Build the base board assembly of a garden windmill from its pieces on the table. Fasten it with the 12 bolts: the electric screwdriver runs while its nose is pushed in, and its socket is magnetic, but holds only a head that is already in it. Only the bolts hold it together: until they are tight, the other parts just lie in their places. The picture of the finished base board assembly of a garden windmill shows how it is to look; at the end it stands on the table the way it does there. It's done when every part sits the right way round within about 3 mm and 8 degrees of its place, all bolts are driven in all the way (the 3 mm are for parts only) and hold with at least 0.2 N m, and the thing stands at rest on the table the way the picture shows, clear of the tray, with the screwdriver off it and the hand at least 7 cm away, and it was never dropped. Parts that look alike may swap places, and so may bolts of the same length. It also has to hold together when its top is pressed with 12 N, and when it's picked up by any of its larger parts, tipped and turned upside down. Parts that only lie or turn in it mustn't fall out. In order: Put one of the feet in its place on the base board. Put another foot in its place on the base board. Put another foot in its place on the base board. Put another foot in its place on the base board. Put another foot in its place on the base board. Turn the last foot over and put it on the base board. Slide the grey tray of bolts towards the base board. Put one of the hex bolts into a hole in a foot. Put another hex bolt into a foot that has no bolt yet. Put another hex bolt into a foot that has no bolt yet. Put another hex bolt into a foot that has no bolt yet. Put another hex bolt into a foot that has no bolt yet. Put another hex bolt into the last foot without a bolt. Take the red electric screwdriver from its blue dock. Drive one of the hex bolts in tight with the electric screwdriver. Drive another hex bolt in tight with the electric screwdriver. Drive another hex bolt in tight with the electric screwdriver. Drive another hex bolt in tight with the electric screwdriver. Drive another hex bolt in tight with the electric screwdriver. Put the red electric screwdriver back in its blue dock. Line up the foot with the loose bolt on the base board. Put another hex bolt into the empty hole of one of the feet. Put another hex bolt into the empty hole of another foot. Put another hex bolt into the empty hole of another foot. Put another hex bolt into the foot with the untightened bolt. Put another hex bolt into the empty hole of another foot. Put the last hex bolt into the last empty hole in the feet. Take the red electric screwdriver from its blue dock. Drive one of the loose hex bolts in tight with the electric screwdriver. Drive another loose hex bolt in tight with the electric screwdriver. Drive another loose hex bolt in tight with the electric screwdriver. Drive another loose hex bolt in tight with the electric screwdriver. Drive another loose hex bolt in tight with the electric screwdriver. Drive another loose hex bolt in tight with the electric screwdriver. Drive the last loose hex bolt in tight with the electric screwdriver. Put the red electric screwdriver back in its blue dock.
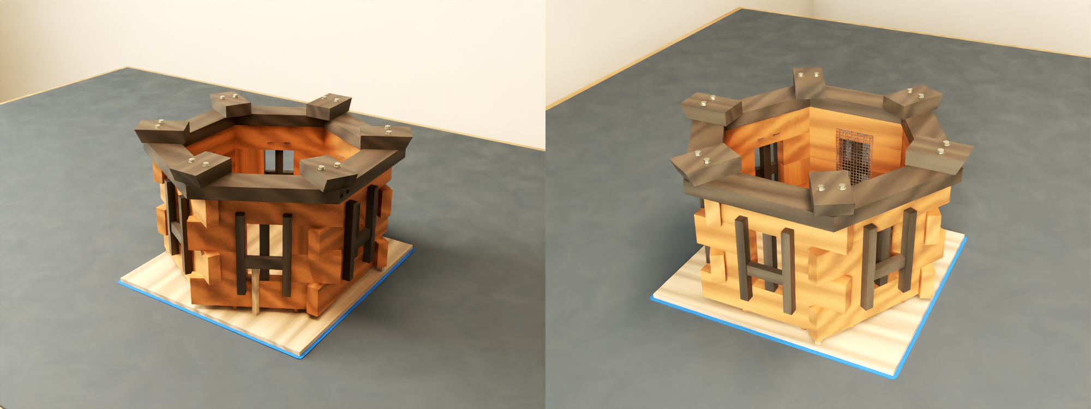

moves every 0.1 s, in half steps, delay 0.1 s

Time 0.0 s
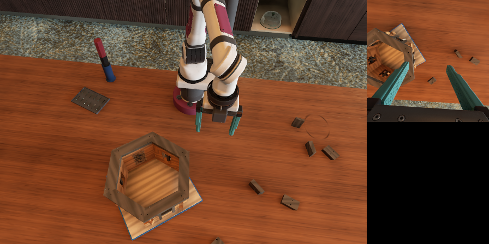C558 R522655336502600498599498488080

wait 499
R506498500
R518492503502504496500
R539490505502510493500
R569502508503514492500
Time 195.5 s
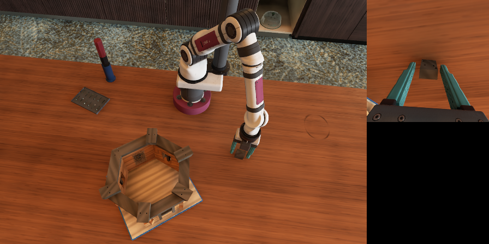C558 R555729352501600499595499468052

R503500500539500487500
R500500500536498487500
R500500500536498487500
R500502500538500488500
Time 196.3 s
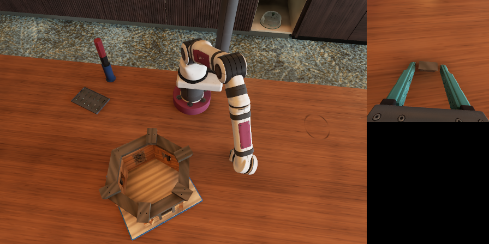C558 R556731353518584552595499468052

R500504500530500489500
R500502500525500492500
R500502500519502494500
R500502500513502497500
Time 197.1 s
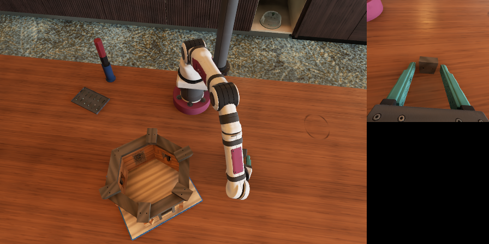C558 R556732353525566571595499467052

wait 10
R500500500500500500460
R500500500500500500460
R500500500500500500460
R500500500500500500460
R500500500500500500467
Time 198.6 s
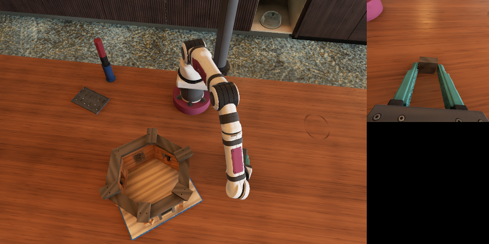C558 R556732353525566571595500467033

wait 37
R500498500
R499484501499500499500
R497468500496498498500
R489450494488490495500
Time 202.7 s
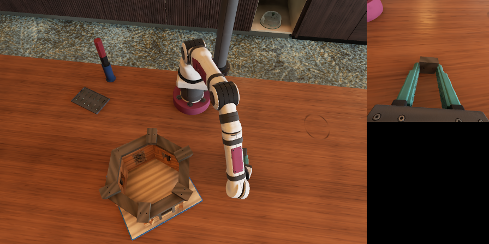C558 R556731353525566571595499467033

R479438489479484492500
R467428487475480490500
R458422486472480490500
R450422486472478490500
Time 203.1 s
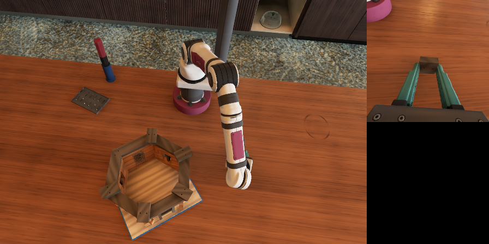C558 R551716351523575562597488479033

R443422484471478488500
R437428486471478491500
R433432490471478491500
R425436491471478491500
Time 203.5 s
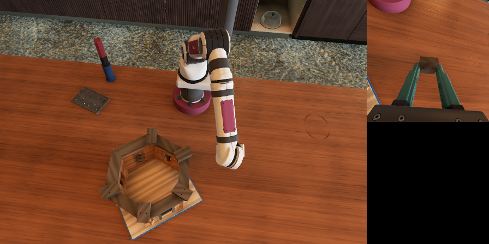C558 R541702348522585548597479494033

R421440492472478490500
R417444496472478490500
R414450499471478491500
R412458500469478490500
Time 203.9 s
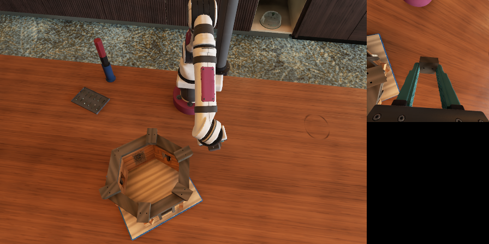C558 R526688346523592532595471514033

R412462500469478490500
R409470500471478491500
R405476501471480491500
R404482500471480491500
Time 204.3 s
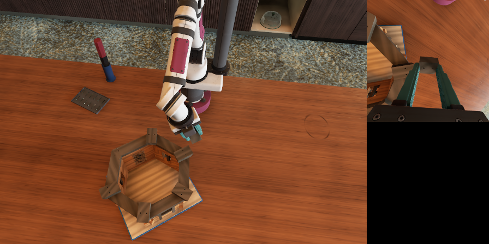C558 R508680347527595515589469535033

R402486498469478493500
R403492496469478493500
R403496493471480491500
R403502490471480491500
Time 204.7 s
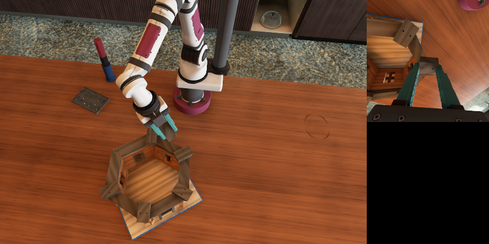C558 R488676347534594498580472554033

R404506489468480491500
R406510484468480491500
R409514479468480491500
R412518474468480491500
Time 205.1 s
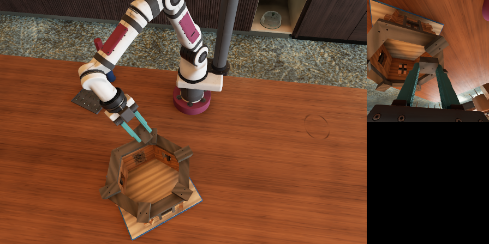C558 R467676344544588482567481572033

R418522471468480491500
R429526472471482491500
R446530473474484491500
R468532483479490495500
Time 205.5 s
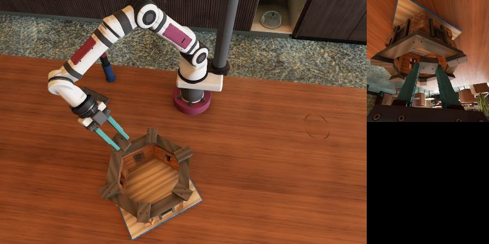C558 R451681339554579471555492583033

R486532491486494496500
R495522497
hold
hold
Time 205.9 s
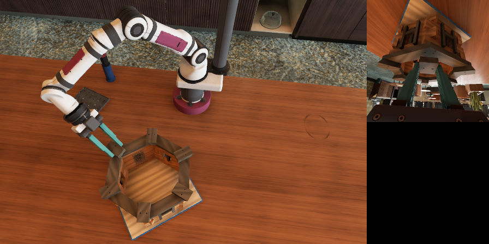C558 R448685338557575467551498586033

hold
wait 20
R501506501
R501512501
R501516501499500501500
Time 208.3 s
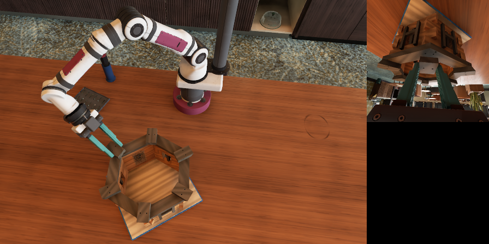C558 R449686338557575467551498586033

R500516500
R500514500
R500512500
R500510500
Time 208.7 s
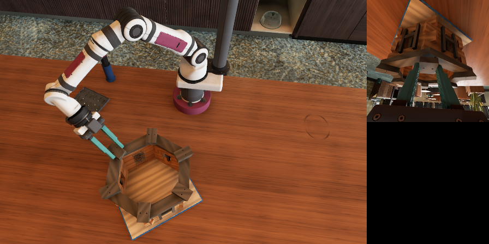C558 R449689338557575467551499586033

R500508500500500500519
hold
hold
hold
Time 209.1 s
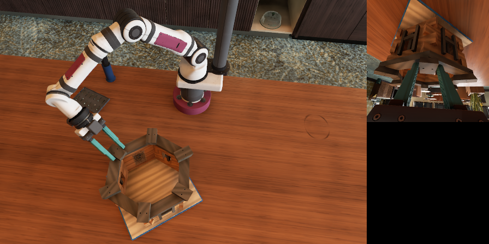C558 R449691338557575467551499586052

hold
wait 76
R499492501
R494476502
R485466513503500503500
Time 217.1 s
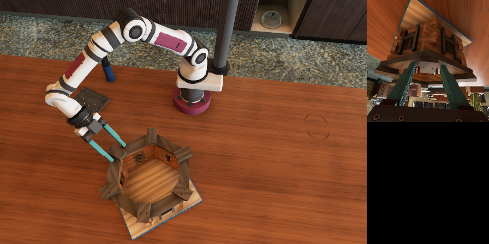C558 R448690338557575467551499586052

R471466528504502510500
R457480548506502516500
R442496570509502519500
R434512583510500518514
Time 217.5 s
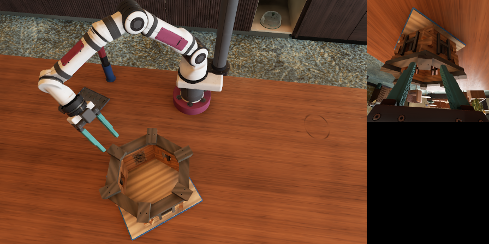C558 R442685346550581469552501585052

R433522587512498519500
R433528587513498518500
R434532588513498518500
R434536588513498518500
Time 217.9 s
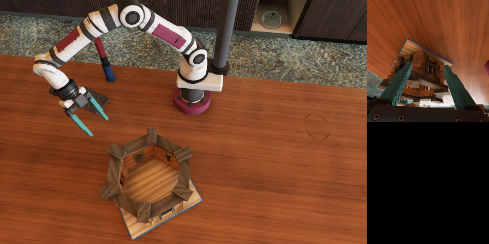C558 R428689363540588475552501585066

R434538588513498521500
R434538588513498521500
R434540588513498521500
R437540588513498521500
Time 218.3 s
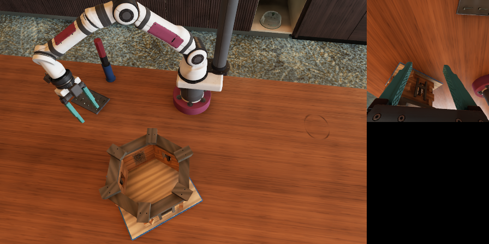C558 R414697382528594483551501586066

R437542588513498521500
R437542588513498521500
R435542587514500522500
R435544587514500522500
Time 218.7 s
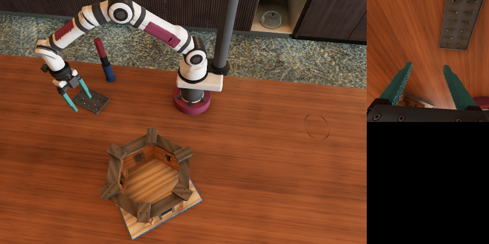C558 R401706400515598491550500587066

R435544587511500522500
R437544585511498522500
R438544584513498521500
R441542582513498521500
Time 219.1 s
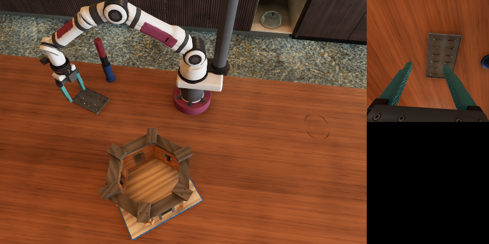C558 R388715418501600499550501587066

R446544575512498519500
R457542560512498516500
R471540542511498512500
R483530526508498509500
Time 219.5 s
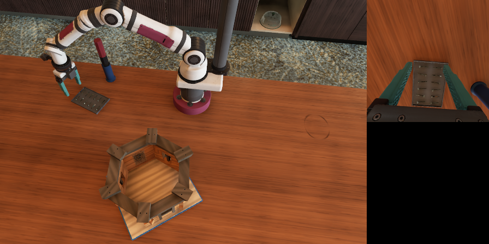C558 R379724432490599506548499587066

R491516511
hold
hold
hold
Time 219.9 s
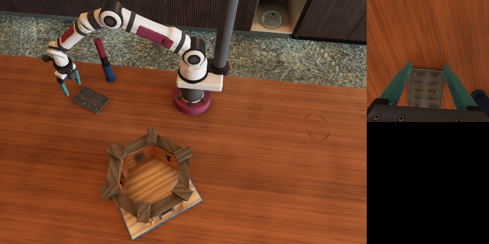C558 R377727434487599509548498588066

hold
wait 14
R501510501
R501524501
R501532501
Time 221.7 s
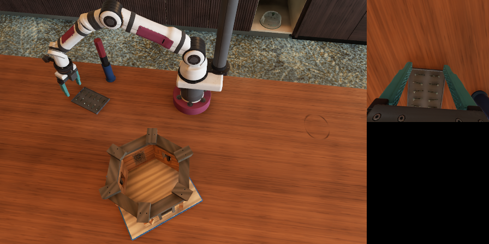C558 R377729434487599509548498588066

R500534500
R501524499
R504512499
R507504496
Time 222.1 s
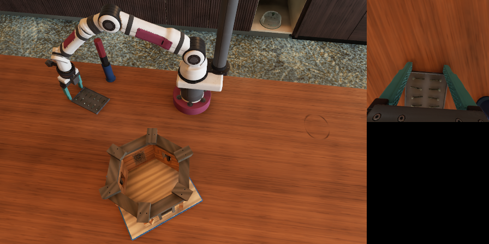C558 R377735434487599509548498588066

R509502495
R513500494
R519502491
R528502486
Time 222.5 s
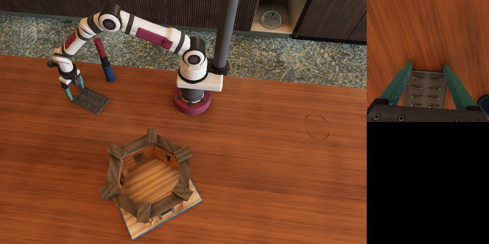C558 R379735433486599509548499588066

R539504481
R552506475
R558506469
R567506464
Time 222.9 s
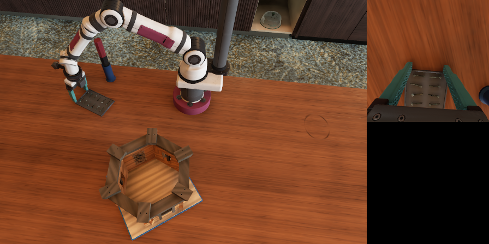C558 R385734430485598510548499588066

R572506463
R572506463
R566504468
R561504470
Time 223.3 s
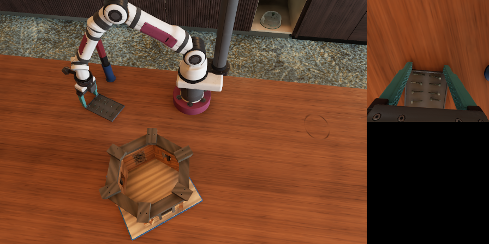C558 R397735423485599509548499588066

R557504474
R545504479
R532504485
R523504490
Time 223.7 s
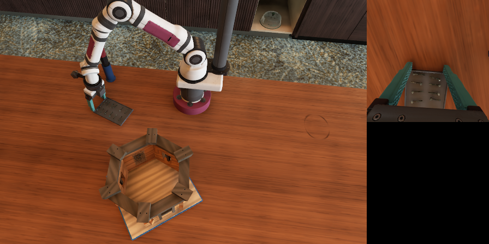C558 R407735418486599509548499588066

R517504493
hold
hold
hold
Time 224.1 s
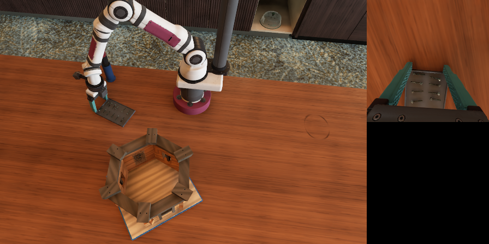C558 R409735417486599509548499588066

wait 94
R507502499
R503488500
R497472503500502497500
R493468504504510502500
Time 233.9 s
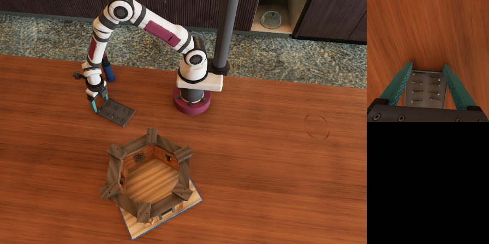C558 R409734417487599509548498588066

R494474502511518503500
R496478498515526505500
R496480496518532505500
R498484491518532505500
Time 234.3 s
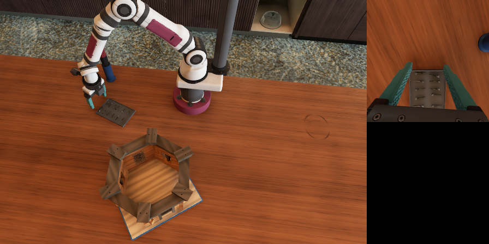C558 R408728417486598517558494581066

R501486489518534505460
R504488486519534507460
R502490485521534505460
R504490483520534504464
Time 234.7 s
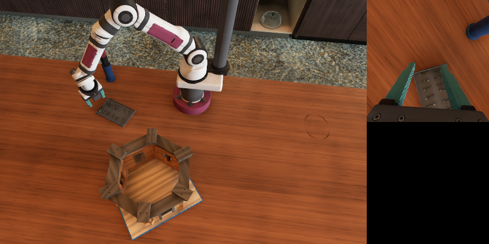C558 R408725415488594533576487564047

R505492482518532505500
R505494482519532507500
R507494483519534507500
R508496482518534505500
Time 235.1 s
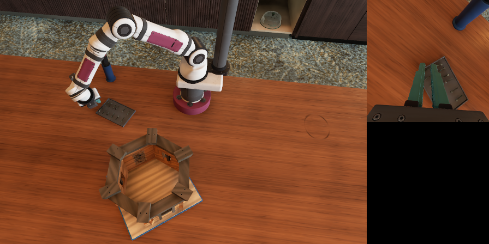C558 R408723411494588548590483541011

R507498481518532505500
R507500481519532507500
R510500481519534507500
R511502482518534505500
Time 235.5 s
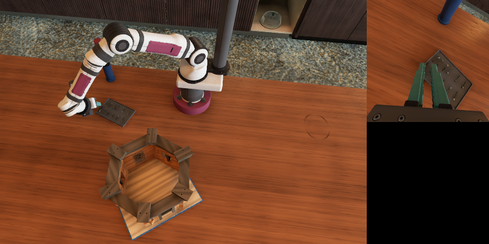C558 R410723406505579561598484512011

R511504482518534505500
R512506484518534505500
R512508484519532507500
R514510485519532507500
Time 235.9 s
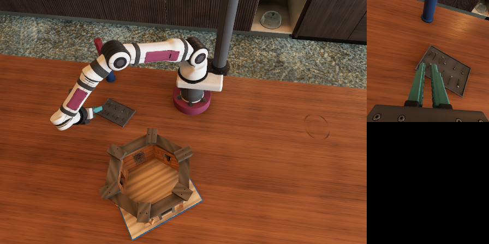C558 R411724402517572568599487489011

R513512488518532505500
R513512494517532504500
R511512498517528504500
R508510501514522504500
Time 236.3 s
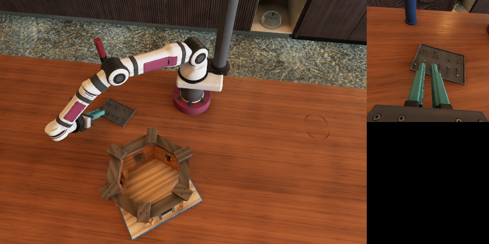C558 R414726400532562571593495462011

R507508502508516503500
R504506502504508502500
hold
hold
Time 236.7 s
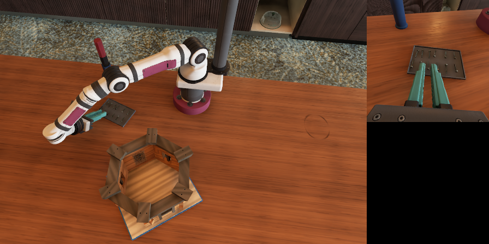C558 R415728400538559571589499454011

R497498500500500500500
hold
R500500500
hold
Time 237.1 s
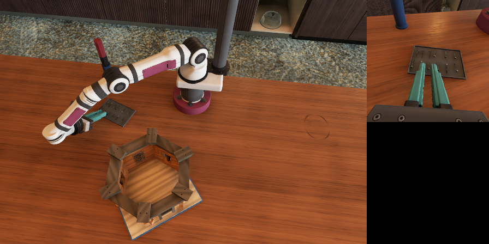C558 R415728400538559571589499453011

hold
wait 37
R501500501
R504504507500498500500
R509510513500496500500
